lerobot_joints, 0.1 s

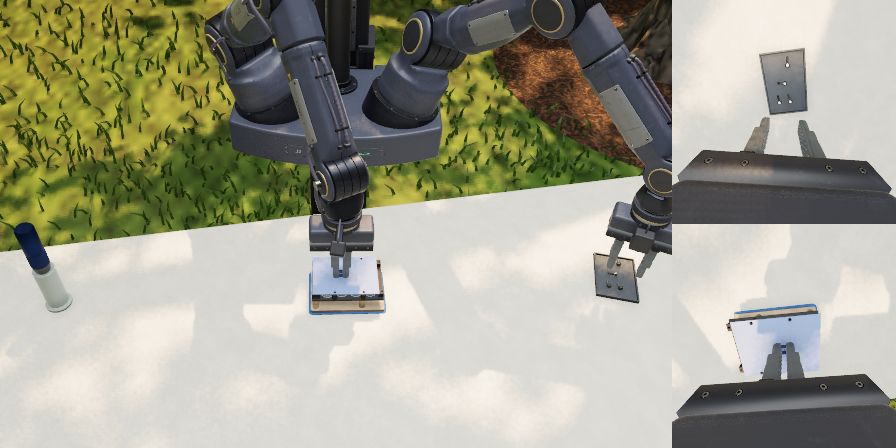R joints -39 63 -18 88 -2 39 28, 468 30 64, 0 0 -100, 6 -100 0, 7. L joints 21 47 -33 74 11 50 -72, 447 551 85, 0 1 -100, 39 92 1, 40. Torso joints 529. Base. Camera 1233 56 920, -72 -3 -69, -5 100 0
{"right_j1.pos": -39.1, "right_j2.pos": 63.2, "right_j3.pos": -18.0, "right_j4.pos": 88.4, "right_j5.pos": -2.3, "right_j6.pos": 39.3, "right_j7.pos": 27.6, "right_grip.pos": 6, "left_j1.pos": 21.5, "left_j2.pos": 46.5, "left_j3.pos": -33.4, "left_j4.pos": 74.2, "left_j5.pos": 11.5, "left_j6.pos": 50.4, "left_j7.pos": -72.1, "left_grip.pos": 37, "t1.pos": 529.3, "forward.pos": 0.0, "left.pos": 0.0, "turn_left.pos": 0.0}

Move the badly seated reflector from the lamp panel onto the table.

{"right_j1.pos": -39.5, "right_j2.pos": 62.4, "right_j3.pos": -18.1, "right_j4.pos": 88.4, "right_j5.pos": -2.3, "right_j6.pos": 40.1, "right_j7.pos": 27.7, "right_grip.pos": 0, "left_j1.pos": 21.5, "left_j2.pos": 46.5, "left_j3.pos": -33.4, "left_j4.pos": 74.2, "left_j5.pos": 11.5, "left_j6.pos": 50.4, "left_j7.pos": -72.1, "left_grip.pos": 37, "t1.pos": 529.3, "forward.pos": 0.0, "left.pos": -0.1, "turn_left.pos": 0.0}
